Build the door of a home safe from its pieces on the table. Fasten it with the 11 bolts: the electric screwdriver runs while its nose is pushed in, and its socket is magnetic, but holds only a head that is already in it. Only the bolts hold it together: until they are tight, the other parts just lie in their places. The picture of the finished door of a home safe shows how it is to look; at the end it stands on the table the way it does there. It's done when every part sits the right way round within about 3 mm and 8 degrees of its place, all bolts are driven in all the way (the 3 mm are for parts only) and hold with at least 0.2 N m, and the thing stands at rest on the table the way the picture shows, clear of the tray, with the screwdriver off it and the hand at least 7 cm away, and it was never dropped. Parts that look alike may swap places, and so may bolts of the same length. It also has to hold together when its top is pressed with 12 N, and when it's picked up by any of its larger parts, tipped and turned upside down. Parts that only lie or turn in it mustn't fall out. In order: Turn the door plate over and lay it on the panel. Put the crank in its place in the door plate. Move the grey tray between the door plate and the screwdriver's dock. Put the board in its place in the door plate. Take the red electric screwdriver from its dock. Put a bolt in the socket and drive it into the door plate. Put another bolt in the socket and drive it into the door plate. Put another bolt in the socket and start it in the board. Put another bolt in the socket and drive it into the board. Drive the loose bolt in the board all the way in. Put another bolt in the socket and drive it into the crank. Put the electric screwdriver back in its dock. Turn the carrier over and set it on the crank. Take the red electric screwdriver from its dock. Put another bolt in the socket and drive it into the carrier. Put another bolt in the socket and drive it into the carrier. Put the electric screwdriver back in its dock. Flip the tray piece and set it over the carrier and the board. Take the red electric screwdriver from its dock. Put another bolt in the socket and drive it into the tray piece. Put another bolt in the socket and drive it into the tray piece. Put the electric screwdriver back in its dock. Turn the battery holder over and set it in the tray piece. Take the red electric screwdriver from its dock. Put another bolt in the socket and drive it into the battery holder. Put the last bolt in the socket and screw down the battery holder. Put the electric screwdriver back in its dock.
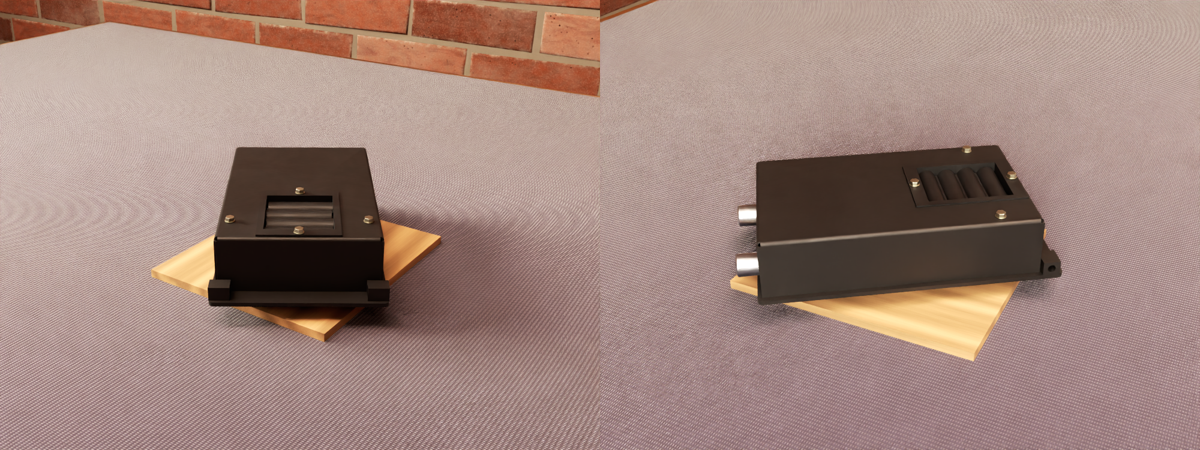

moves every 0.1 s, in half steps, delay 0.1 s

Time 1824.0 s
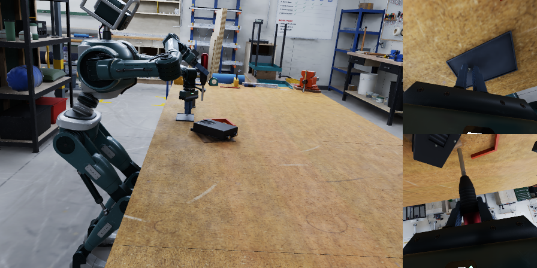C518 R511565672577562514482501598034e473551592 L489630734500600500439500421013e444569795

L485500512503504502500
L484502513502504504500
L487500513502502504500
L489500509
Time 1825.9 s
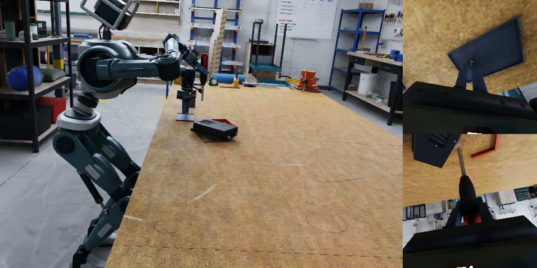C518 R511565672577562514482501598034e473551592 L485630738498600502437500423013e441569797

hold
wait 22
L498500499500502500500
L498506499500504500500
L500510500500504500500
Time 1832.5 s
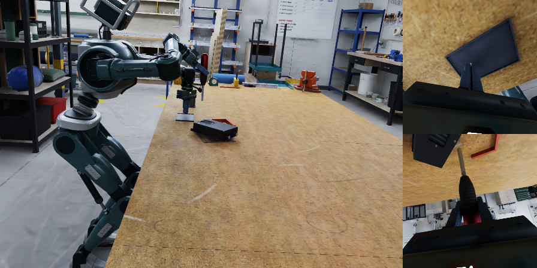C518 R511565672577562514482501598034e473551592 L486629735500600495432496426002e440569797

L525468426442526476500
L532470416432528469500
R498498503 L533470414429528462500
R497500512 L531466417433524460500
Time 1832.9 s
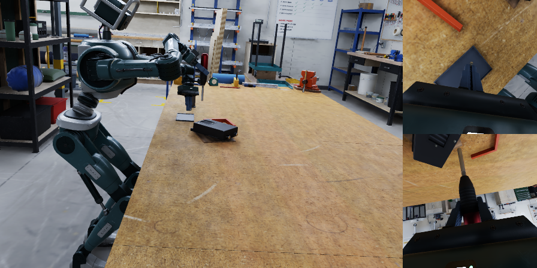C518 R511565672577562514482501598034e473551592 L492621718514585449417482448002e433573801

R494502527 L530464419435522457500
R493502543 L530464419434518454500
R490504551 L528468425442512457500
R488510550 L525474433457506467500
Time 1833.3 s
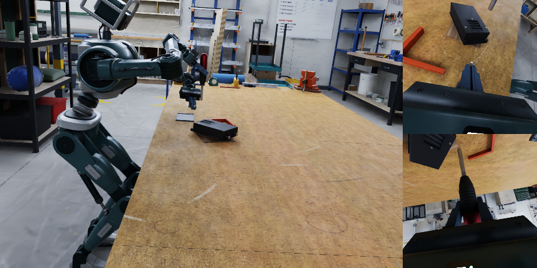C518 R509566679577562514482501598034e475550600 L499613700524545414405491469002e431584798

R491514539 L520480441471504478500
R493518524 L516484451484502487500
R495516511 L510490463
R497512505 L507494476498500499500
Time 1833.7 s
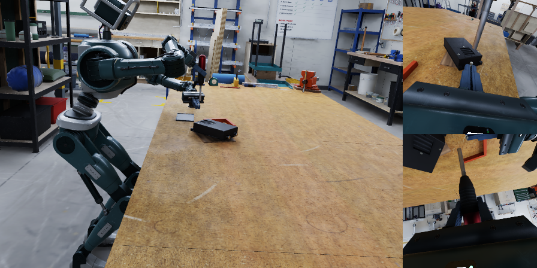C518 R508569686578562514482501598034e476550606 L503609690527525407404500472002e434592793

R497506501 L503498488
L501498496
hold
hold
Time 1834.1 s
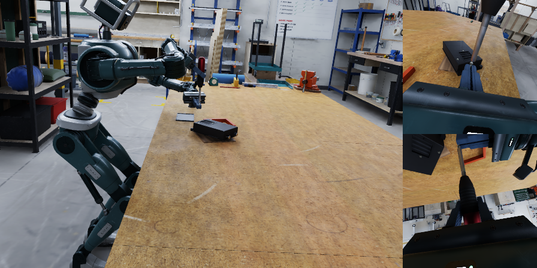C518 R507571687578562514482501598034e476551606 L504608686527524407404500472002e437593791

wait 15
R500500500
R502504501
R503506499
R501506498
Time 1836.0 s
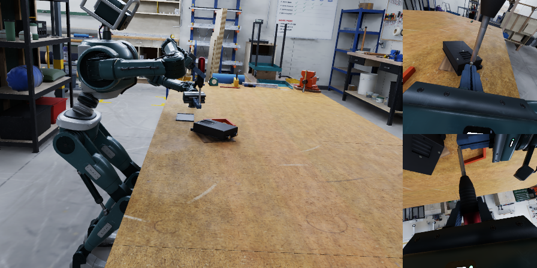C518 R508571687577562514482501598034e476551606 L503609686527524407404500472002e437593791

R498504499
R497506501
hold
R500504500
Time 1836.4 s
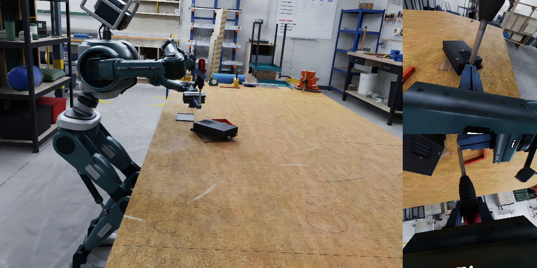C518 R508573687578561514482501598034e476552606 L503609686527524407404500472002e437593791

hold
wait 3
R500504500
R500508500
R500512500
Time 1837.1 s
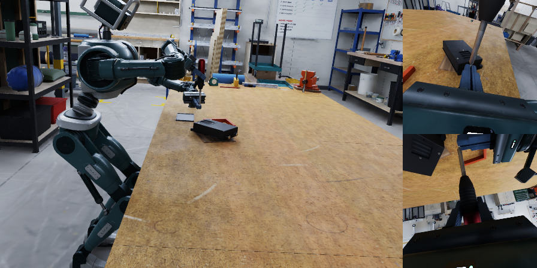C518 R508573687578561514482501598034e476552606 L503609686527525407404500472002e437593791

R500512500
R500510500
L498494499
hold
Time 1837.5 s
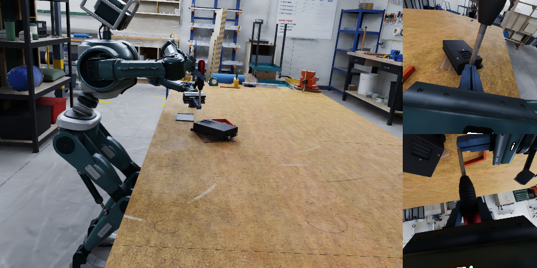C518 R508574687578561514482501598034e476553606 L504609686527525407404500472002e437593791

R501504498
R501502498
hold
hold
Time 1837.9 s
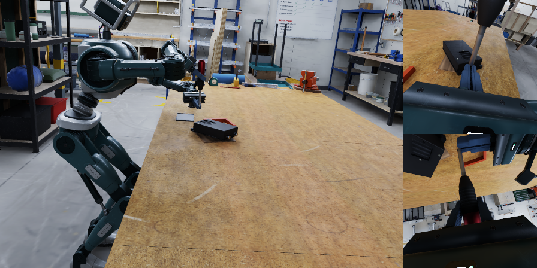C518 R508574687577562514481500598034e476553605 L503609686527525407404500472002e437593791

hold
hold
L500498500498500499515
L500498500498500499510
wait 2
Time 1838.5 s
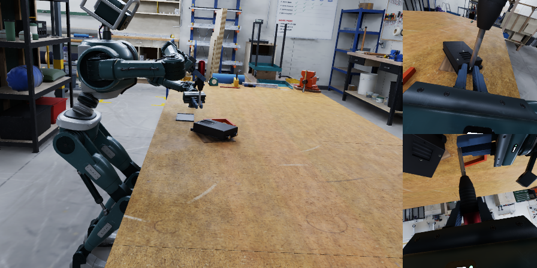C518 R508575687577562514482501598034e476553605 L504608686527524407404501472017e437593791

hold
hold
hold
hold
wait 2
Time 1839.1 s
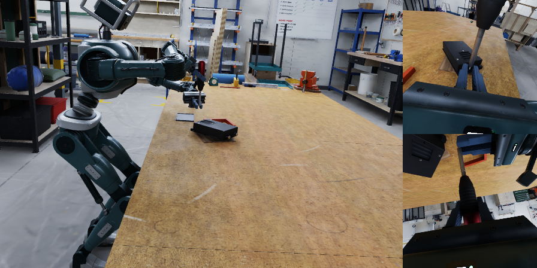C518 R508575687577562514482501598034e476553605 L503609686527524407404500472012e437593791

R499498502
R499496502
hold
R500490500 L499500502497500501500
R500484500 L497498505496502499500
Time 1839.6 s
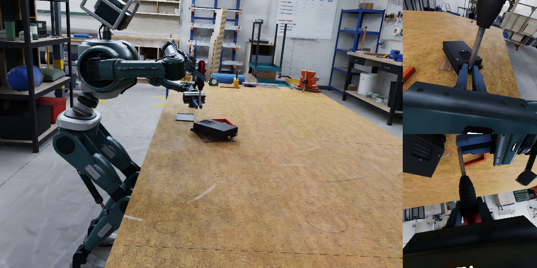C518 R508574687577562514482501598034e476552606 L503609686527523407404500472012e436594791

R501482488 L495496511491504499500
R504486472 L494494516485506497500
R510500449e490514450 L494490516482506495500
R513516430 L493488517482506495500e479526496
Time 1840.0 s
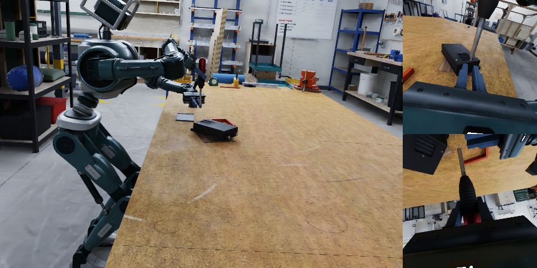C518 R509571683578562514482501598034e476551603 L502608689524515404403499475012e433597791

R515528423 L494490516483504496500
R514532428 L496492509488504497500
R509534446 L497498505493502500500
R503536466 L499500502
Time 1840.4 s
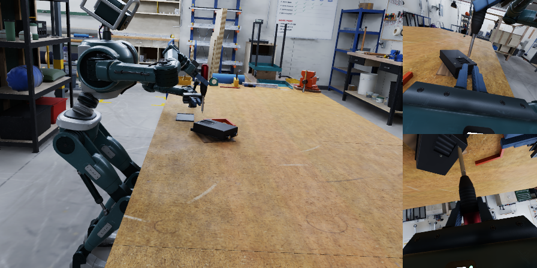C518 R512579666577562514482501598034e470558584 L501606692521504402402499479012e429602790

R500526486
R501516496
hold
R499502502
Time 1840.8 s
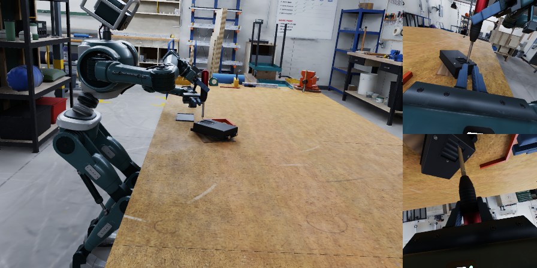C518 R512583664577562514482501598034e469560582 L501606692521504402402499478012e429603790

hold
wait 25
R497500501
R496504502
R496508502
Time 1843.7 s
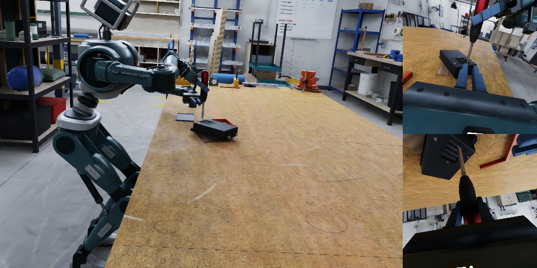C518 R512584665577562514482501598034e469561582 L501606692521504402402499478012e429603790

R497510501
R497508501
R500506500
R500506500
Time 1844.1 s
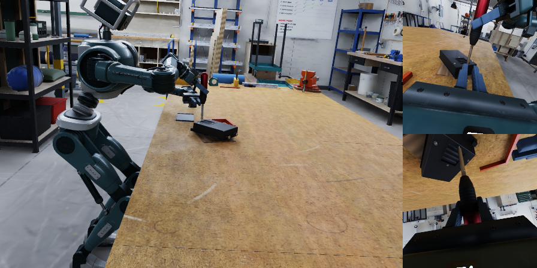C518 R512586665578562514482501598034e469562582 L501606692521504402402499478012e429603790

R501506498
R500498500
hold
hold
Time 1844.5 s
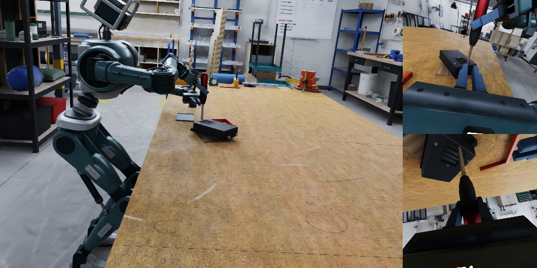C518 R512586665577562514482501598034e469562582 L501606692521504402402499478012e429603790

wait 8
R500500500
R499502502
R499504502
R497504501502500501500
R498504499
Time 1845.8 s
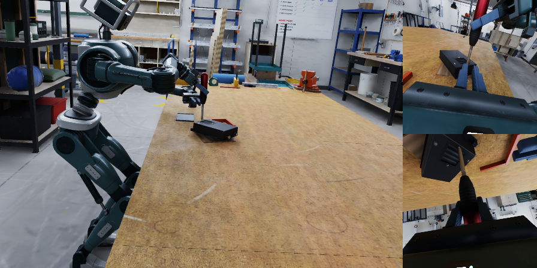C518 R512586665578561514482501598034e469562582 L501606692521504402402499478012e429602790

R499502497
R499502497
R501502498
hold
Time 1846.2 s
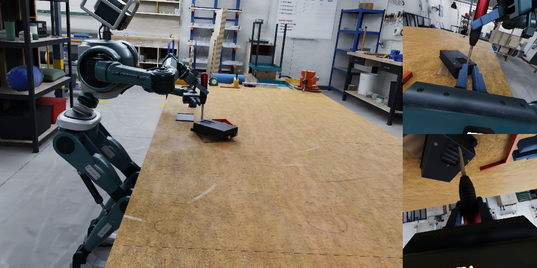C518 R512586664578561514482500598034e468562582 L501606692521504402402499478012e429603790

R503502499
R502500501
R501500503
hold
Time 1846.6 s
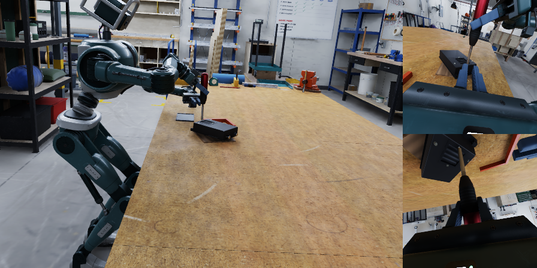C518 R512586665577562514482500598034e469562582 L501606692521504402402499478012e429603790

R499500502
hold
R498500499
hold
hold
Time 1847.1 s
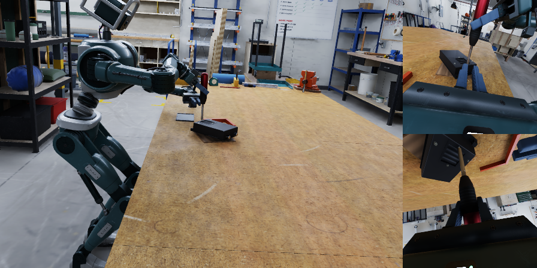C518 R512586665578562514482500598034e469562582 L501606692521504402402499478012e429603790

hold
hold
Re500482500
hold
R500500500
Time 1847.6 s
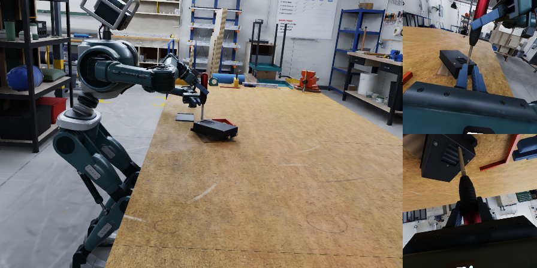C518 R512586665578562514482500598034e469560582 L501606692521504402402499478012e429602790

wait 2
R500502500
R500506500
R500508500
R500508500
R500508500
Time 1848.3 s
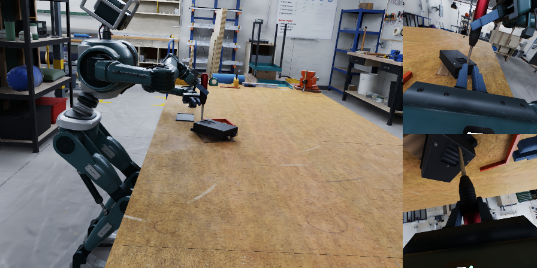C518 R512587665577562514482500598034e469560582 L501606692521504402402499478012e429602790

R500508500
R500508500
R500510500
hold
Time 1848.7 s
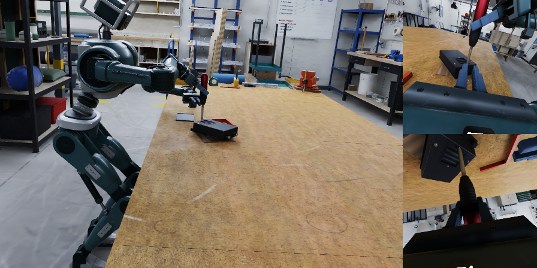C518 R512587665578561514482500598034e469560581 L501606692521504402402499478012e429602790

hold
R500510500
hold
hold
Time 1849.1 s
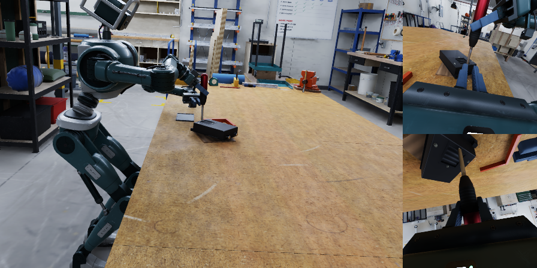C518 R512587665578561514482500598034e468561581 L501606692521504402402499478012e429602790

hold
R500510500
hold
hold
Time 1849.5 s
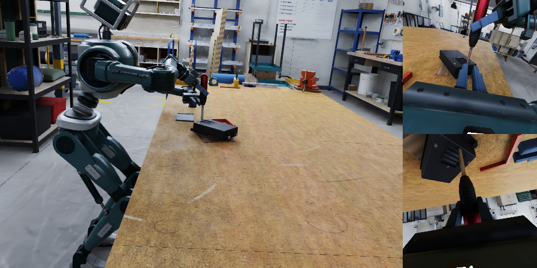C518 R512587665578561514482500598034e468561581 L501606692521504402402499478012e429602790

hold
R500510500
hold
hold
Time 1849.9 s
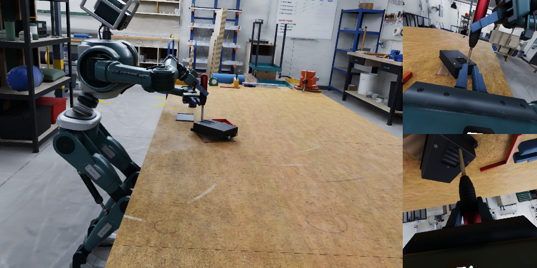C518 R512588665578561514482500598034e468561581 L501606692521504402402499478012e429602790

hold
R500510500
hold
hold
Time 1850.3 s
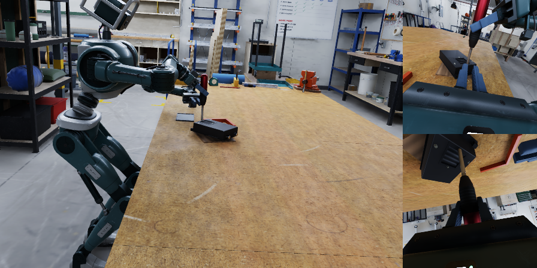C518 R512588665578561514482500598034e468561581 L501606692521504402402499478012e429602790

R500510500
hold
R500510500
hold
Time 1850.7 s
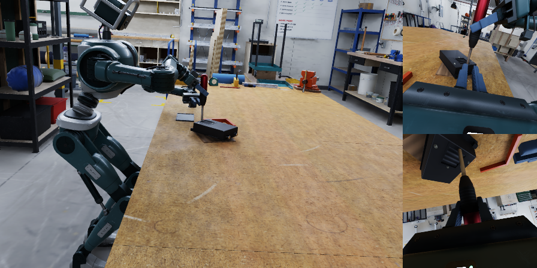C518 R512588665578561514482500598034e468561581 L501606692521504402402499478012e429602790

R498510499
hold
R500512500
hold
